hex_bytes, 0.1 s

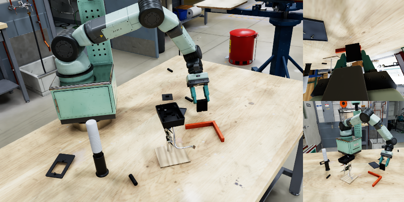R 171 646 1129, 8 76 -65, 99 0 13, 48. Camera 727, -4 49 87, 100 9 0

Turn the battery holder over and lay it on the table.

8047FD86F83A7078268E9
